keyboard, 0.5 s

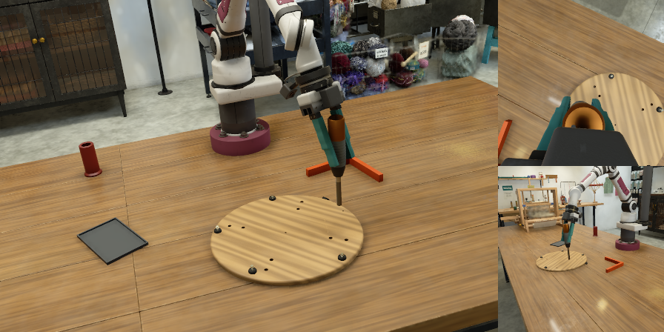R 130 469 946, 25 92 -29, -80 3 -60, 33. Camera 634, -5 45 89, 99 10 0

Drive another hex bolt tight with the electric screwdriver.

> a30 f1 s87 e13 x33
